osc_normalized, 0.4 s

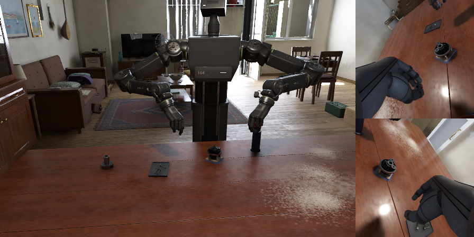R 443 -169 132, -1 0 -100, 71 71 0, 15, tips 12 20 104, 13 59 105, 6 37 62, -8 34 55, -18 33 50. L 442 172 146, -1 0 -100, -70 71 1, 11, tips 13 -26 104, 20 -49 105, 5 -51 105, -8 -35 49, -18 -34 44. Base. Camera 1546 -76 582, -94 -8 -33, -8 100 -1

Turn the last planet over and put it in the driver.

[0.000, 0.004, 0.001, 0.000, 0.000, 0.000, 0.63, 0.000, 0.000, 0.000, 0.000, 0.000, 0.000, 0.000, 0.000, 0.000, 0.000, 0.000, 0.000, 0.000, 0.000, 0.000, 0.000, 0.004, -0.001, 0.000, 0.000, 0.000, 1.00, 0.000, 0.000, 0.000, 0.000, 0.000, 0.000, 0.000, 0.000, 0.000, 0.000, 0.000, 0.000, 0.000, 0.000, 0.000, 0.103, 0.642, -0.102]
